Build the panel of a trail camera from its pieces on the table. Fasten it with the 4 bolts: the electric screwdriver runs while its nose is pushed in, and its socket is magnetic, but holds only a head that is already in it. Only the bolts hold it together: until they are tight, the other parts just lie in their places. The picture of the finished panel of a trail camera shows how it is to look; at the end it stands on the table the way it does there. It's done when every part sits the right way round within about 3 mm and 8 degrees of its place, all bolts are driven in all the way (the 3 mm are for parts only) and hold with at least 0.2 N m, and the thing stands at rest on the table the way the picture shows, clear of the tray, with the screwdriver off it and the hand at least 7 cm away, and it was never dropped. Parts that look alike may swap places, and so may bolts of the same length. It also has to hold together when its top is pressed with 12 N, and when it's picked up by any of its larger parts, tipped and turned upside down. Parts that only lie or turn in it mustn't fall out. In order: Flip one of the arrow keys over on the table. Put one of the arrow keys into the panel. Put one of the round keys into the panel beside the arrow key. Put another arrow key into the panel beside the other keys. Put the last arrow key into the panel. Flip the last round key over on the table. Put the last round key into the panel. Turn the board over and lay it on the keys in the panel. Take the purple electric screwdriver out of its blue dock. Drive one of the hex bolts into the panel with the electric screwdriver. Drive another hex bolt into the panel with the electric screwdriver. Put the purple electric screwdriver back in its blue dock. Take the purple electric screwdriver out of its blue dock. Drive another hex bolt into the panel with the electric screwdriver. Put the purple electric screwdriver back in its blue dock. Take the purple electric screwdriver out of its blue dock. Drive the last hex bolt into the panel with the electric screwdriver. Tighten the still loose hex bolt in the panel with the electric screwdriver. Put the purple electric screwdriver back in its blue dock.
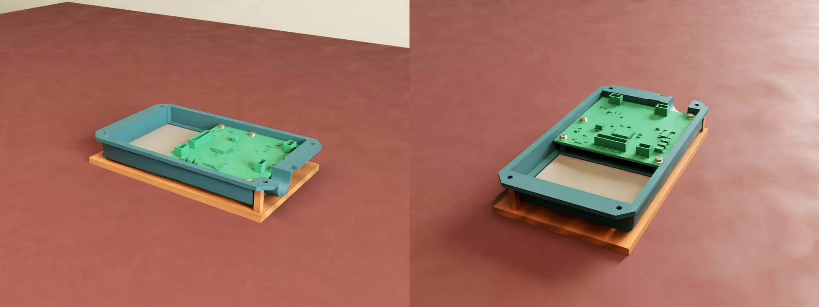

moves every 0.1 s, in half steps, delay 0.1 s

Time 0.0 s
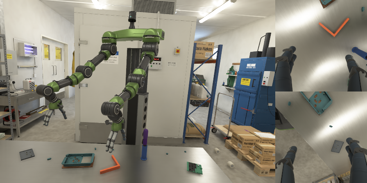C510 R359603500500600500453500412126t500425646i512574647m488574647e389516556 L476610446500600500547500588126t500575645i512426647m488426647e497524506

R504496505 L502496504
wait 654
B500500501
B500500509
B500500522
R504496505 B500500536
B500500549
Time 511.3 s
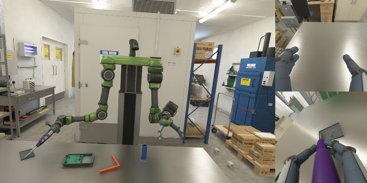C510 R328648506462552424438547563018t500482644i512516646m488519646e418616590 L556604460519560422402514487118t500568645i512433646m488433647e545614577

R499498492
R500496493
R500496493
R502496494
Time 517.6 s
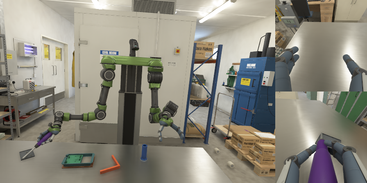C510 R329648503457551425410479538018t500482644i512516646m488519646e415615587 L556604460519560422402514487118t500568645i512433646m488433647e545614577

R502492511
R506490519
R511488526
R514486531498500499500
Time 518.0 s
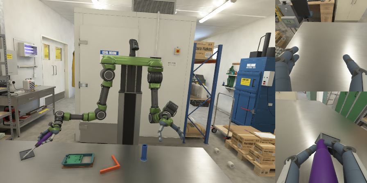C510 R329647505457550425410479538018t500482644i512516646m488519646e417615588 L556604460519560422402514487118t500568645i512433646m488433647e545614577

R510482533
R504480531
R496480525
R494484515
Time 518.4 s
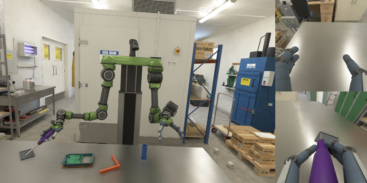C510 R330645509457550425410480538018t500482644i512516646m488519646e419616589 L556604460519560422402514487118t500568645i512433646m488433647e545614577

R493488510
hold
hold
hold
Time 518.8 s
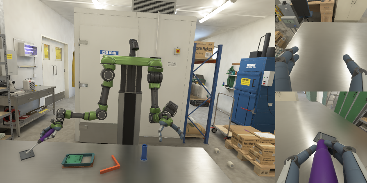C510 R329643510457550425410480538018t500482644i512516646m488519646e418615589 L556604460519560422402514487118t500568645i512433646m488433647e545614577

hold
hold
hold
hold
Rt500527486
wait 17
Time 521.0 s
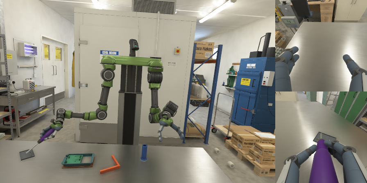C510 R329643510457550425410480538018t500482644i512516646m488519646e418615589 L556604460519560422402514487118t500568645i512433646m488433647e545614577

hold
hold
hold
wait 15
Rm500475489
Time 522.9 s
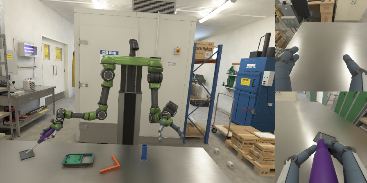C510 R329643510457550425410480538018t500482644i512516646m488519646e418615589 L556604460519560422402514487118t500568645i512433646m488433647e545614577

hold
hold
hold
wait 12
Ri500480492
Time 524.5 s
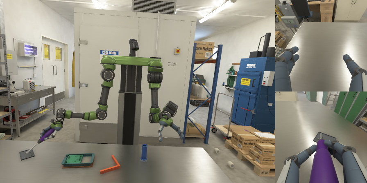C510 R329643510457550425410480538018t500482644i512516646m488519646e418615589 L556604460519560422402514487118t500568645i512433646m488433647e545614577

hold
hold
Rt500527486
Ri500479491
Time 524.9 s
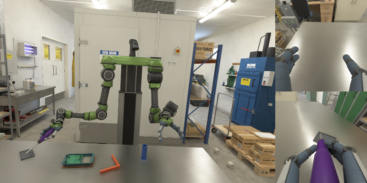C510 R329643510457550425410480538018t500482644i512516646m488519646e418615589 L556604460519560422402514487118t500568645i512433646m488433647e545614577

hold
hold
hold
hold
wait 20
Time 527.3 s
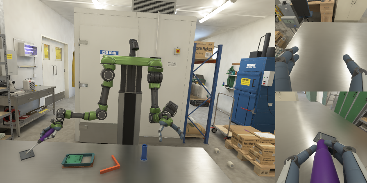C510 R329643510457550425410480538018t500482644i512516646m488519646e418615589 L556604460519560422402514487118t500568645i512433646m488433647e545614577

hold
hold
hold
hold
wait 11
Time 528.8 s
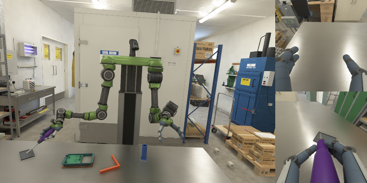C510 R329643510457550425410480538018t500482644i512516646m488519646e418615589 L556604460519560422402514487118t500568645i512433646m488433647e545614577

hold
hold
hold
hold
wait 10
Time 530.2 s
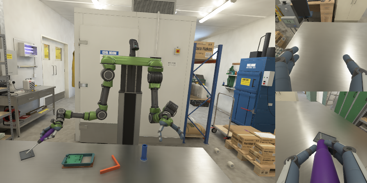C510 R329643510457550425410480538018t500482644i512516646m488519646e418615589 L556604460519560422402514487118t500568645i512433646m488433647e545614577

hold
hold
hold
hold
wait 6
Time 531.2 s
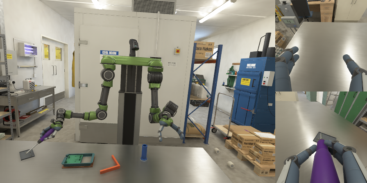C510 R329643510457550425410480538018t500482644i512516646m488519646e418615589 L556604460519560422402514487118t500568645i512433646m488433647e545614577

hold
hold
hold
hold
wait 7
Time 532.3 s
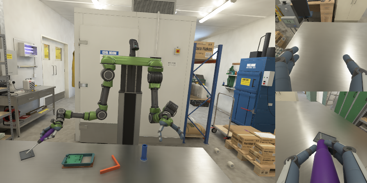C510 R329643510457550425410480538018t500482644i512516646m488519646e418615589 L556604460519560422402514487118t500568645i512433646m488433647e545614577

hold
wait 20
R504494501
R506488499502498504500
R514482495503494512500
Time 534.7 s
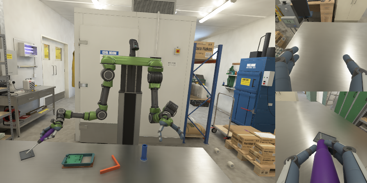C510 R329643510457550425410480538018t500482644i512516646m488519646e418615589 L556604460519560422402514487118t500568645i512433646m488433647e545614577

R520476490503488522500
R532472484506478535500
R541466478508470546500m500475488
R553466472509464554500
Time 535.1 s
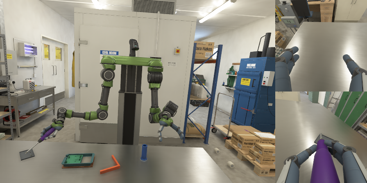C510 R332640509456547423410470533018t500482644i512516646m488519646e420616590 L556604460519560422402514487118t500568645i512433646m488433647e545614577

R561468468511460558500
R568470466512456561500
R574472465512452561500
R576472465512450561500
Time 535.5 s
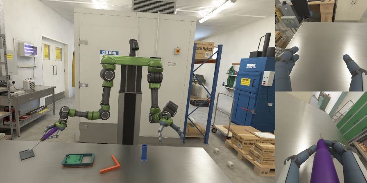C510 R341635503460538417420441512018t500482644i512516646m488519646e425616591 L556604460519560422402514487118t500568645i512433646m488433647e545614577

R578474466512450561500
R580474467513448560500
R580476470511448558500
R580480473512446557500
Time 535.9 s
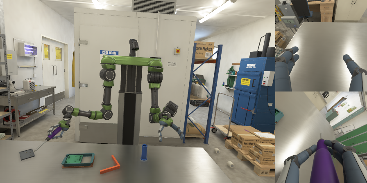C510 R354631497472532409445417488018t500482644i512516646m488519646e429616593 L556604460519560422402514487118t500568645i512433646m488433647e545614577

R582482474512446557500
R581482475512444557500
R582484477512444554500
R583484479512444554500
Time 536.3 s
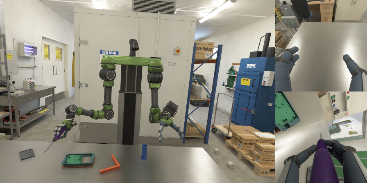C510 R367628492491532406481407470018t500482644i512516646m488519646e432616595 L556604460519560422402514487118t500568645i512433646m488433647e545614577

R583484482512442554500
R579486484512442554500
R575488486513442552500
R570492487513444552500
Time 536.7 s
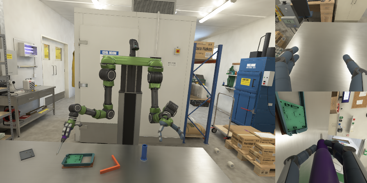C510 R381626489510539408521409464018t500482644i512516646m488519646e432616597 L556604460519560422402514487118t500568645i512433646m488433647e545614577

R566492489513444552500
R564492491515444554500
R560492493515442554500
R556490492515442554500
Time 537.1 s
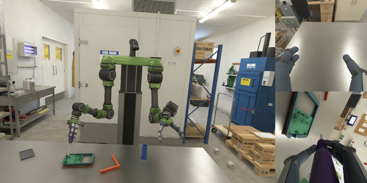C510 R393626487525551418557424470018t500482644i512516646m488519646e431616596 L556604460519560422402514487118t500568645i512433646m488433647e545614577

R550490493515444554500
R546488492515444554500
R542486494515446556500
R536482492515446556500
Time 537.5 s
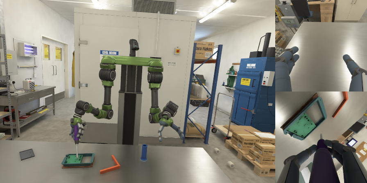C510 R402625486531566432584447487018t500482644i512516646m488519646e430616594 L556604460519560422402514487118t500568645i512433646m488433647e545614577

R532480491518448556500 L500498503
R526476489520450557500
R521476488520452557500
R517480488518456553500
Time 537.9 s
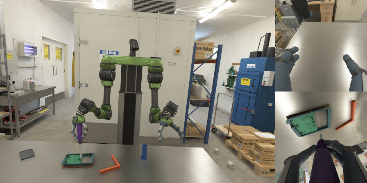C510 R407623485525582448597477511018t500482644i512516646m488519646e428616589 L556604460519560422402514487118t500568645i512433646m488433647e545614577

R514486485515462546500
R511494486512472537500
R507500488510480527500
R504504491505488516500
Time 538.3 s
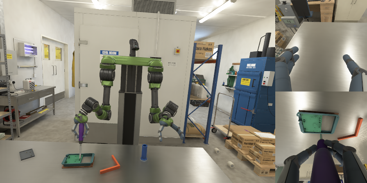C510 R409621483511591460595502532018t500482644i512516646m488519646e428616583 L556604460519560422402514487118t500568645i512433646m488433647e545614577

R502506494
hold
R500502500
R502500501500500500500m500475489
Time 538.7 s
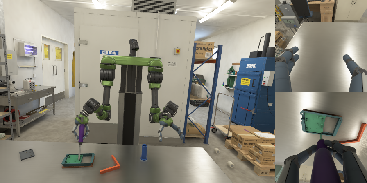C510 R410622481507593463592508537018t500483644i512516646m488519646e429616582 L556604460519560422402514487118t500568645i512433646m488433647e545614577

hold
hold
hold
hold
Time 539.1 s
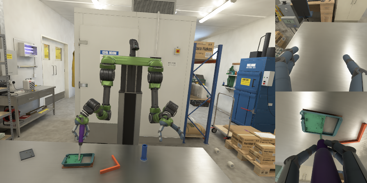C510 R410623481507593463592508537018t500483644i512516646m488519646e429616583 L556604460519560422402514487118t500568645i512433646m488433647e545614577

hold
hold
hold
hold
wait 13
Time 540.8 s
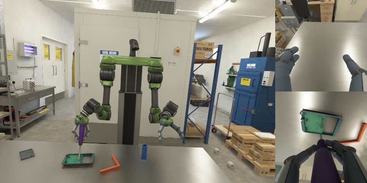C510 R410623481507593463592508537018t500483644i512516646m488519646e429616583 L556604460519560422402514487118t500568645i512433646m488433647e545614577

hold
hold
hold
hold
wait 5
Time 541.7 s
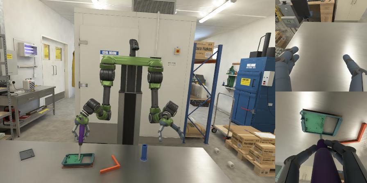C510 R410623481507593463592508537018t500483644i512516646m488519646e429616583 L556604460519560422402514487118t500568645i512433646m488433647e545614577

hold
hold
hold
hold
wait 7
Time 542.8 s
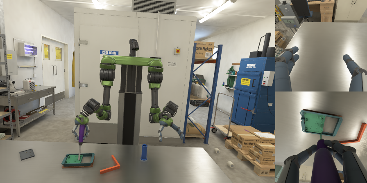C510 R410623481507593463592508537018t500483644i512516646m488519646e429616583 L556604460519560422402514487118t500568645i512433646m488433647e545614577

hold
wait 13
Rt500526487
hold
hold
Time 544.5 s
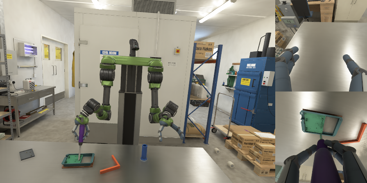C510 R410623481507593463592508537018t500483644i512516646m488519646e429616583 L556604460519560422402514487118t500568645i512433646m488433647e545614577

hold
hold
hold
hold
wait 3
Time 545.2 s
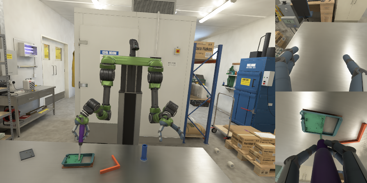C510 R410623481507593463592508537018t500483644i512516646m488519646e429616583 L556604460519560422402514487118t500568645i512433646m488433647e545614577

hold
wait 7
Ri500478490
hold
hold
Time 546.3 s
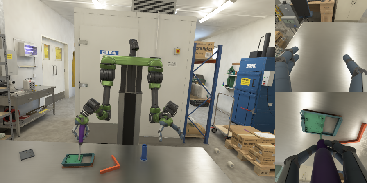C510 R410623481507593463592508537018t500483644i512516646m488519646e429616583 L556604460519560422402514487118t500568645i512433646m488433647e545614577

hold
hold
hold
hold
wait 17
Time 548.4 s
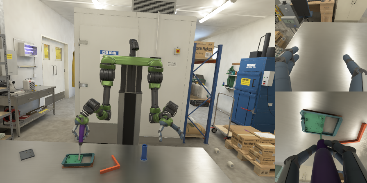C510 R410623481507593463592508537018t500483644i512516646m488519646e429616583 L556604460519560422402514487118t500568645i512433646m488433647e545614577

R499500504
R500506507
R501510508
R502514507
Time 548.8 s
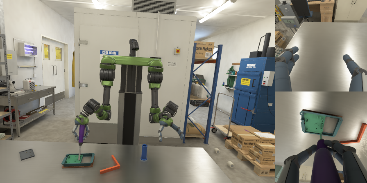C510 R410624481507593463592508537018t500483644i512516646m488519646e429616583 L556604460519560422402514487118t500568645i512433646m488433647e545614577

R502514504
R502512501
hold
R500504500
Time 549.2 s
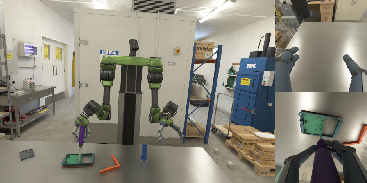C510 R410626481507593463592508537018t500483644i512516646m488519646e429616585 L556604460519560422402514487118t500568645i512433646m488433647e545614577

hold
hold
R500498500503500500500
R501498496507500500500
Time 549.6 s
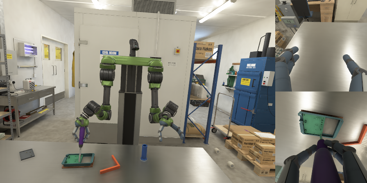C510 R410627481507593463592508537018t500483644i512516646m488519646e429616585 L556604460519560422402514487118t500568645i512433646m488433647e545614577

R500496493509500502500
R503494490512500501500
R502492484516500502500
R501492476520500503500
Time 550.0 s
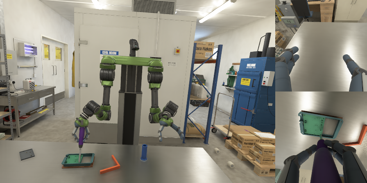C510 R410627480506595468592507538018t500483644i512516646m488519646e429615581 L556604460519560422402514487118t500568645i512433646m488433647e545614577

R501490466526500502500
R503490460530502503500
R505492454533502502500
R506492452533502502500
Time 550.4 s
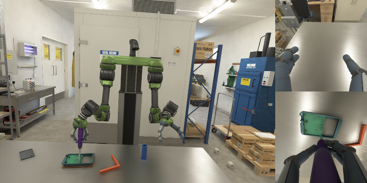C510 R410626475504598482592503538018t500483644i512516646m488519646e428613569 L556604461519560422402514487118t500568645i512433646m488433647e545614577

R504490458529500502500
R504492468523500502500
R502494481514500501500
R500494490
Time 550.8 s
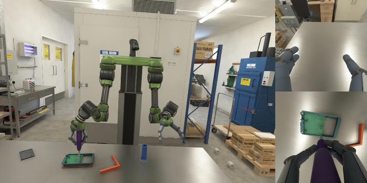C510 R411625468503600499593498538018t500482644i512516646m488519646e428608554 L556604460519560423402514487118t500568645i512433646m488433647e545614577

hold
hold
R500496503500500500500
hold
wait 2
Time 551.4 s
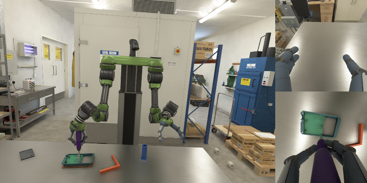C510 R411625467503600501593497538018t500482644i512516646m488519646e428606551 L556604460519560422402514487118t500568645i512433646m488433647e545614577

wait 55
R499498502
R499500502
R499504502
R500508503
R500510503
R500514503
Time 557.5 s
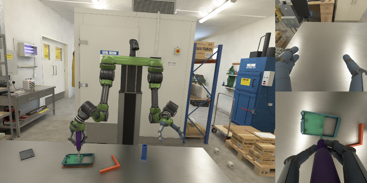C510 R411625467503600501593497538018t500483644i512516646m488519646e428606551 L556604460519560422402514487118t500568645i512433646m488433647e545614577

hold
hold
R500508500
hold
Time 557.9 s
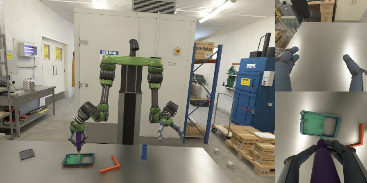C510 R411626467503600500593497538018t500483644i512516646m488519646e428606552 L556604461519560422402514487118t500568645i512433646m488433647e545614577

hold
R499508502m500476489
R500508503
R500510503
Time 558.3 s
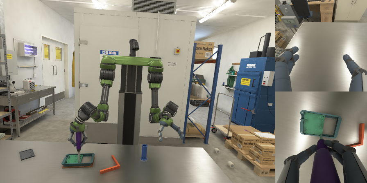C510 R411626467503600501593497538018t500483644i512516646m488519646e428606552 L556604461519560422402514487118t500568645i512433646m488433647e545614577

hold
hold
hold
hold
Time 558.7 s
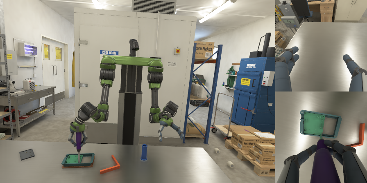C510 R411627467503600500593497538018t500483644i512516646m488519646e428606552 L556604461519560422402514487118t500568645i512433646m488433647e545614577

R498508503
hold
hold
R500508503
